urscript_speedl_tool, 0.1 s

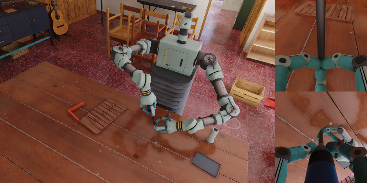R 149 811 785, 30 95 -7, 94 -31 -16, 21, tips 0 -18 146, 16 9 146, -17 8 146. L 184 930 775, -88 40 27, 6 -46 89, 0, tips 0 8 132, 7 -4 132, -6 -4 132. Base. Camera 997, 5 64 77, 100 -8 0

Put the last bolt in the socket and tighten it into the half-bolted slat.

speedl(in_tool([0.001, -0.008, 0.006, 0.09, -0.02, -1.07]), a=5) # right
rq_move(244) # right
set_thumb([0.000, 0.000, 0.000]) # right
set_index([0.000, 0.000, 0.000]) # right
set_middle([0.000, 0.000, 0.000]) # right
speedl(in_tool([0.000, 0.000, 0.000, 0.00, 0.00, 0.00]), a=5) # left
rq_move(254) # left
set_thumb([0.000, 0.000, 0.000]) # left
set_index([0.000, 0.000, 0.000]) # left
set_middle([0.000, 0.000, 0.000]) # left
set_base([0.000, 0.000, 0.00])
